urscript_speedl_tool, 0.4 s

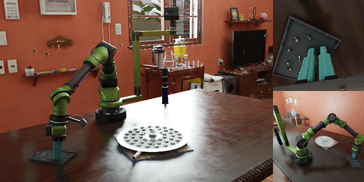R -311 445 969, -13 99 -4, 29 0 -96, 10. Camera 1228, -1 21 98, 100 3 0

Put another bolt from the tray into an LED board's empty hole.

speedl(in_tool([0.004, -0.003, 0.011, 0.00, 0.00, 0.00]), a=5)
rq_move(227)
